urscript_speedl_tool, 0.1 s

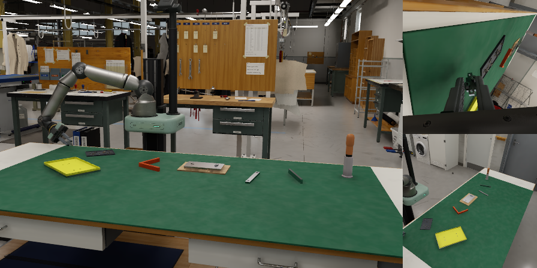R -748 494 2202, 75 47 -46, 60 -78 17, 17. Base. Camera 532, 0 20 98, 100 -1 0

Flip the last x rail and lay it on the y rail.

speedl(in_tool([-0.001, -0.003, 0.005, -0.01, -0.02, -1.90]), a=5)
rq_move(221)
set_base([0.000, 0.000, 0.00])
